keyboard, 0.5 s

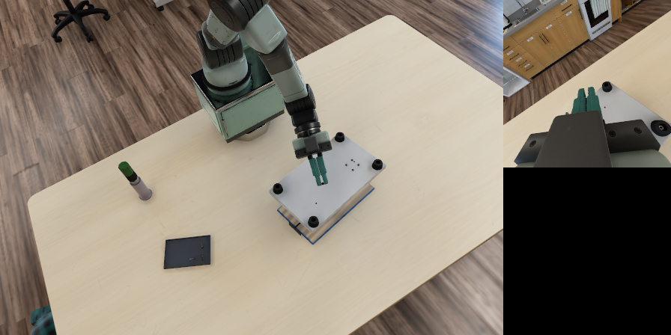R 75 842 502, 19 49 -85, -98 18 -11, 6. Camera 1084, -11 83 55, 99 13 0

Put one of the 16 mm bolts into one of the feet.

> d96 w55 k13 e9 j4 x6
